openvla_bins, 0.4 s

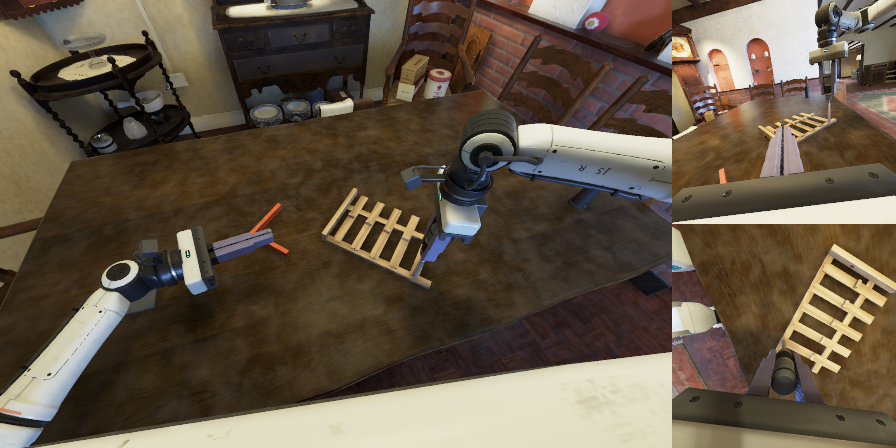R 196 50 532, 0 61 79, 16 -79 60, 29. L -153 28 559, 88 -29 37, 46 71 -54, 2. Base. Head -7 53. Camera 600, 0 -61 -80

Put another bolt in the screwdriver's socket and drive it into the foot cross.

137 116 140 95 113 139 0 128 128 128 128 128 128 0 128 128 128 128 128
